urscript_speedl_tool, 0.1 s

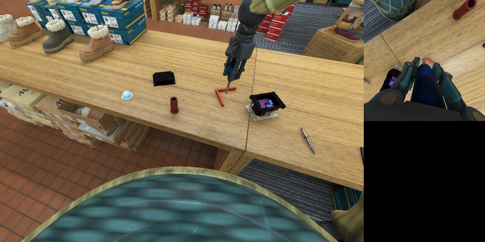R 218 409 553, -1 100 0, -43 -1 90, 31. Base. Camera 653, 0 81 59, 100 0 0

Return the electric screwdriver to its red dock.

speedl(in_tool([0.204, 0.104, -0.014, 0.00, 0.01, -0.23]), a=5)
rq_move(255)
set_base([0.000, 0.000, 0.00])
